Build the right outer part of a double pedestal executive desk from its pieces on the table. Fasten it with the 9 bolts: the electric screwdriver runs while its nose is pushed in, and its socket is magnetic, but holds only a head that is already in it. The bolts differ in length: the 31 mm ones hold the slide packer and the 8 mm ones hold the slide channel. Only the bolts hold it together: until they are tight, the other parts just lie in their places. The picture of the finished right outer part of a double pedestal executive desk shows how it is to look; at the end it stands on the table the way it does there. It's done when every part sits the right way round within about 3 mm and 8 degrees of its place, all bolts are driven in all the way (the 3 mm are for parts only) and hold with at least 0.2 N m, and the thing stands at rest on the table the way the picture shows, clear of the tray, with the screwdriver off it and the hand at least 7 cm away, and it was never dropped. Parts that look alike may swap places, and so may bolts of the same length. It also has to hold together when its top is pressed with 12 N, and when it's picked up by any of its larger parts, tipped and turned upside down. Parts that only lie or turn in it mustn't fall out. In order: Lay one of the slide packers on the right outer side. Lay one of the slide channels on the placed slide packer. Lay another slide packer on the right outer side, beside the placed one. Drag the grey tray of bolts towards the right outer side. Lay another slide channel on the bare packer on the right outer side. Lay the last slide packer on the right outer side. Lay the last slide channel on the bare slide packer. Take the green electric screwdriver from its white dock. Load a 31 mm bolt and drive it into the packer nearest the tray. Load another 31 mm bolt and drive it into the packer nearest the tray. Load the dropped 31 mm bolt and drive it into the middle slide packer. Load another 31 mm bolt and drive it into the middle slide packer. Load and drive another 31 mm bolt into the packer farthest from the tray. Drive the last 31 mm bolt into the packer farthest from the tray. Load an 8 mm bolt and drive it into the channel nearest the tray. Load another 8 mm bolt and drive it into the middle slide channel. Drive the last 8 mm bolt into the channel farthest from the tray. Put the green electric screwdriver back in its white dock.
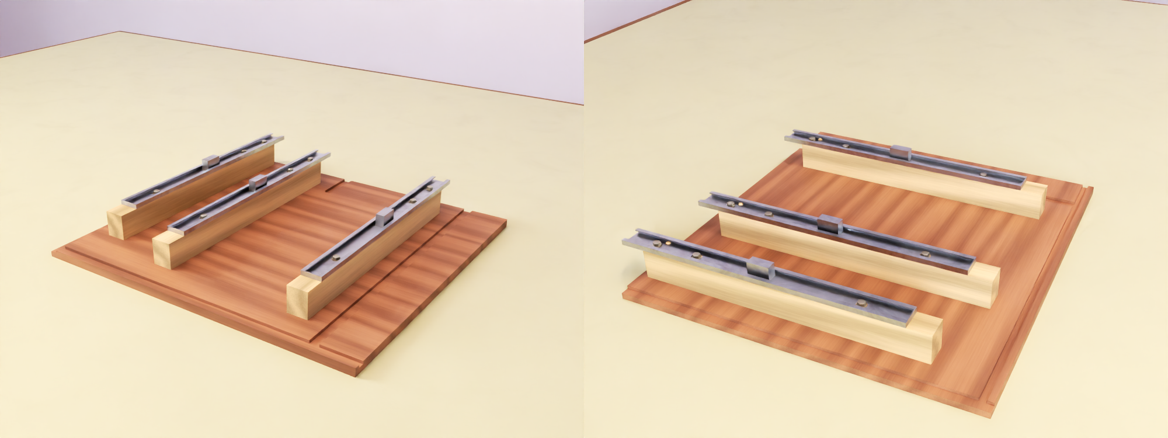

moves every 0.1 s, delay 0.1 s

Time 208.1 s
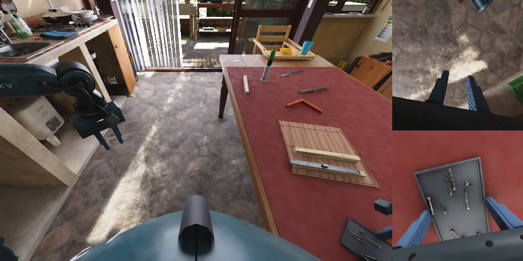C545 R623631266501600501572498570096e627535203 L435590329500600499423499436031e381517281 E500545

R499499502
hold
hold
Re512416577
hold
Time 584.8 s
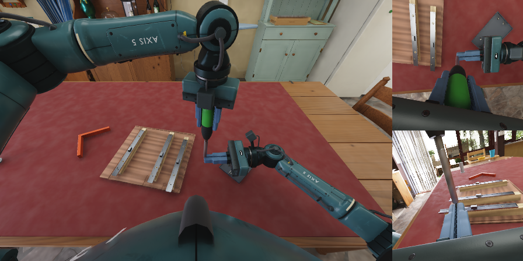C545 R506603324400508501501499600000e603594262 L508566324500600500593500463031e434520312 E500545

L501500500500512500500
L500500500499512500500
L500501500499512500500
L500501499500512500500
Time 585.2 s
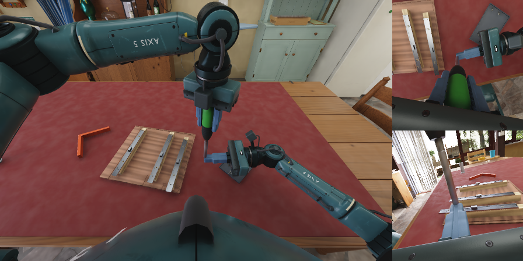C545 R506603324400508501501499600000e603594262 L508566324500600500584500446031e434521312 E500545

L500501499500512500500
L500501500499512500500
L500501500499513500500
L500501499500513500500
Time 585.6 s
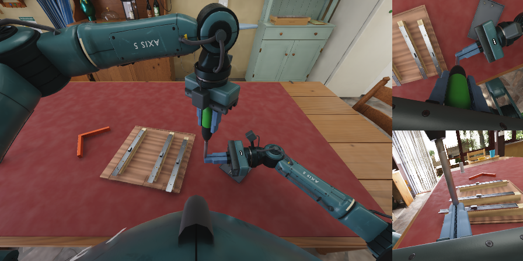C545 R506603324400508501501499600002e603594262 L508567324500600500572500431031e434522313 E500545

L500501499500512500500
L500500500499512500500
L500500500499512500500
L500501499500512500500
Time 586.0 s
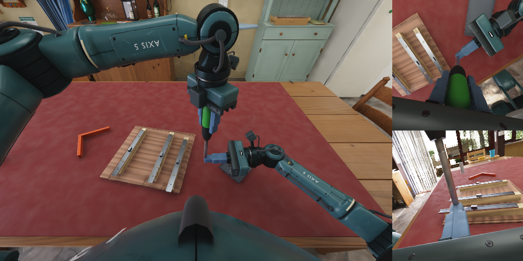C545 R506603324400508501501499600000e603594262 L508567324500600500558500419031e434522313 E500545

L500501499500513500500
L500501500499512500500
L500500500499512500500
L500501499500511500500
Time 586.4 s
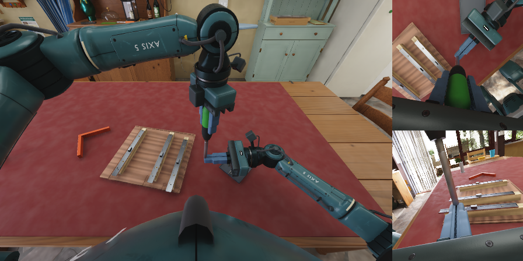C545 R506603324400508501501499600002e603594262 L508567324500600500542500409031e434523313 E500545

L500501499500501500500
L500501500499488500500
L500501500499482500500
L500501500500483500500
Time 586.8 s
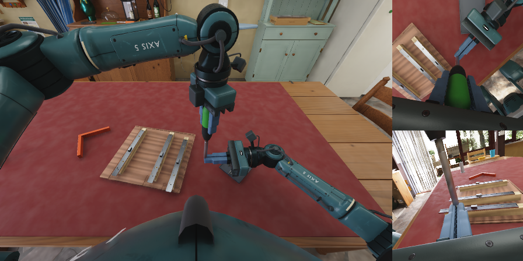C545 R506603324400508501501499600002e603594262 L508567324500600500551500414031e434523313 E500545

L500500499500489500500
hold
L500501500
L500501500
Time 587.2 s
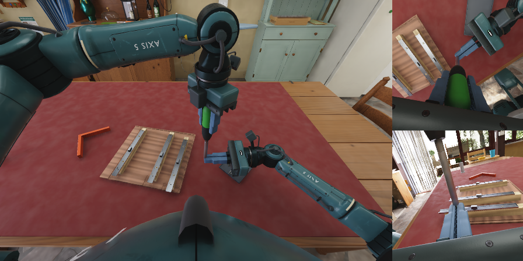C545 R506603324400508501501499600002e603594262 L508567324500600500559500420031e434522313 E500545

Le500506501
hold
hold
hold
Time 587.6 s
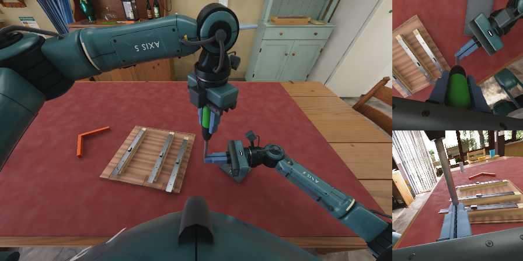C545 R506603324400508501501499600002e603594262 L508567324500600500559500420031e434524313 E500545

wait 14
R500499500500500501514
R500500500500500501508
R500500500500500500500
hold
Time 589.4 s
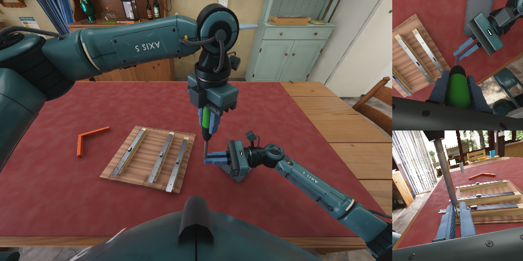C545 R506603324400508501501499600010e603594262 L508567324500600499559500420031e434524313 E500545

hold
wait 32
R501499499
R504499499
R508499500 L498500501
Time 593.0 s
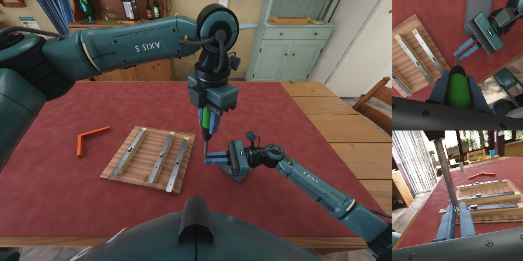C545 R507603324400508501501499600010e604594262 L508567324500600499559499420031e434524313 E500545

R512499501498500498500 L492501501
R515501501495501496497 L485501501
R516502501490502494500 L478500501
R514504501486502491503 L470501503
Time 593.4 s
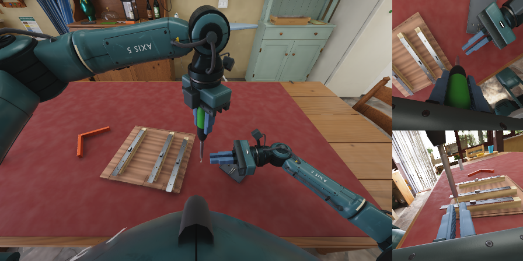C545 R513604325401513502503508600004e608590261 L502567324500600500559500420031e428525312 E500545

R510505501482503488500 L463502504
R508506501478505486510 L460503504
R508506501477507485500 L459503503
R508506502478508485500 L459504503
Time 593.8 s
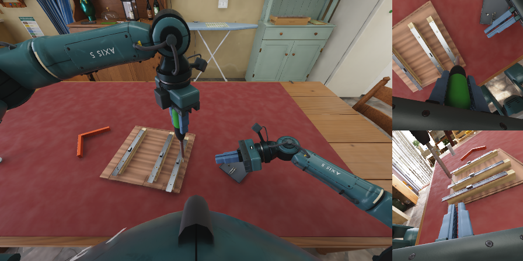C545 R517606325406533502514536592014e615580265 L485569326500600500559500420031e413527308 E500545

R508505502478510485500 L459505504
R509506501478512485500 L461507504
R509506501478513484500 L467510502
R509506501479514484500 L475511501500500500500
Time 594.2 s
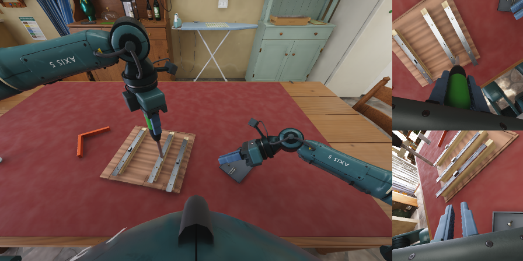C545 R521608326416555503540558571014e618572270 L468573328500600500559500419031e399531301 E500545

R509507502479515484500 L484511501
R509506502480517484500 L492509501
R509506501482518484500 L497506501
R510506501483519484500 L500503500
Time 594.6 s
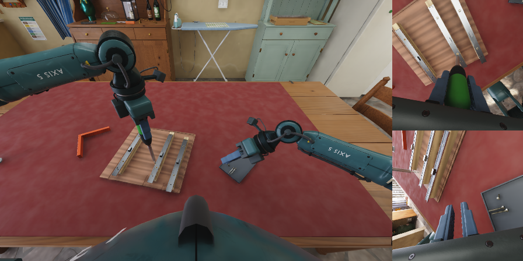C545 R525611327433574503569561539014e618566275 L463577328500600500559500420031e395533298 E500545

R509506501484520485500
R509506501485520485500 L500500500
R509507501487521485500
R509507502489522484500
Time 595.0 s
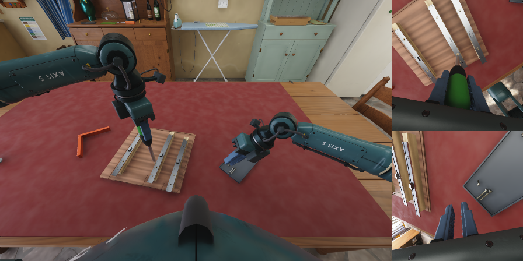C545 R529614327452588503588548501014e615563280 L463577328500600500559500420031e395533298 E500545

R508507501490522484500
R508507501491523485500
R508506501492524485500 L500499500500500499500
R508507501493524485500
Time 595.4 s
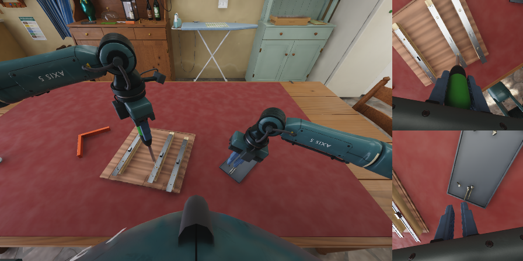C545 R533617328475597503590525464014e611563286 L463577328501600500559499420031e394533298 E500545

R507507501495524485500
R506508500497522486500
R505510500498517488500
R503511500499512492500
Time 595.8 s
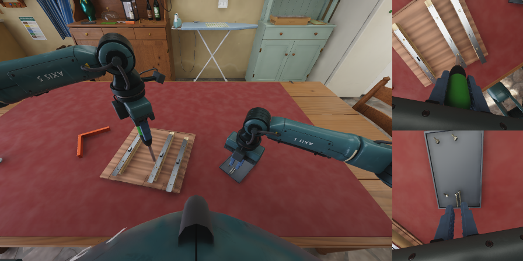C545 R536621328496600502576505436014e605564291 L463577328501600500559499420031e394533298 E500545

R502511500499507495500
R501510500499504498500
R500508500
R500505500
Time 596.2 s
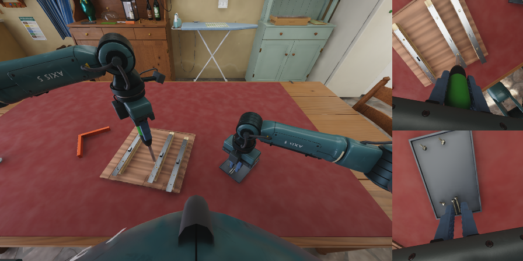C545 R536625328500600501571501430014e603566292 L463577328501600500559499420031e394533298 E500545

hold
hold
R500500499
hold
hold
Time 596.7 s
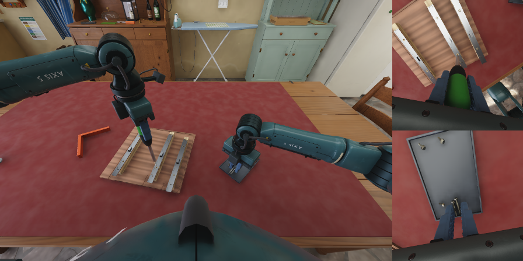C545 R536626328500600501572501430014e603566292 L463577328501600500559499420031e394533298 E500545

hold
hold
hold
hold
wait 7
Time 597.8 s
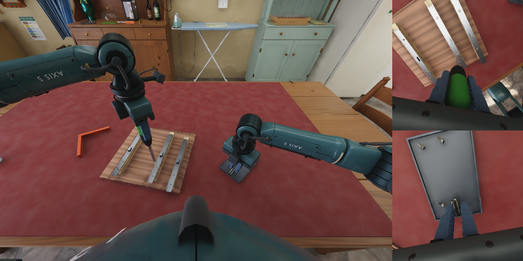C545 R536626328500600501572501430014e603566292 L463577328501600500559499420031e394533298 E500545

hold
hold
hold
hold
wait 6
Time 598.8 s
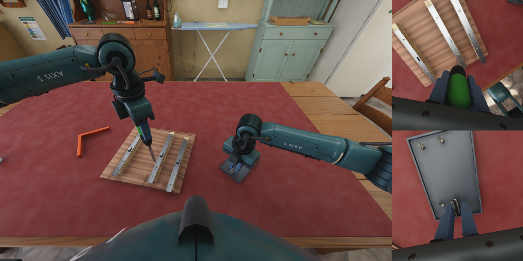C545 R536626328500600501572501430014e603566292 L463577328501600500559499420031e394533298 E500545

hold
hold
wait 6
L500500499
L500502499
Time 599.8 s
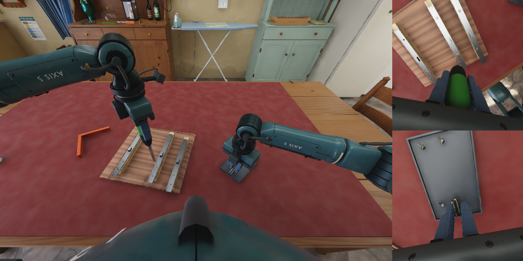C545 R536626328500600501572501430014e603566292 L463577328501600500559499420031e394533298 E500545

L500505500
L500505500
L500503500
hold
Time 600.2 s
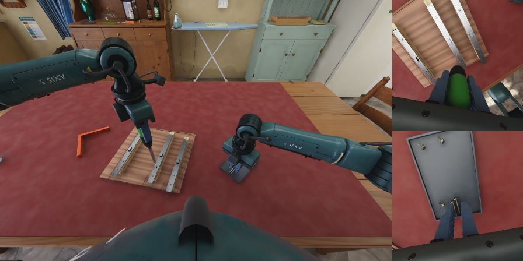C545 R536626328500600501572501430014e603566292 L463579328501600500559499420031e394534298 E500545

hold
hold
hold
hold
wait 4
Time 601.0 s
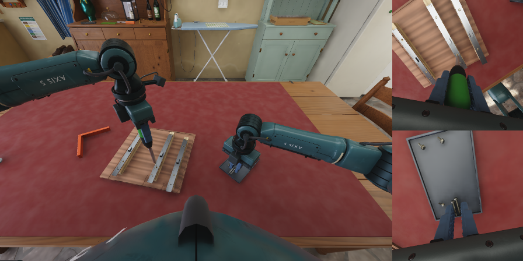C545 R536626328500600501572501430014e603566292 L463580328501600500559499420031e394534298 E500545

hold
hold
hold
hold
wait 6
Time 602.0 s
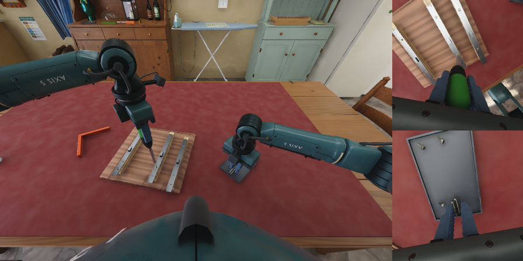C545 R536626328500600501572501430014e603566292 L463580328501600500559499420031e394534298 E500545

hold
hold
hold
hold
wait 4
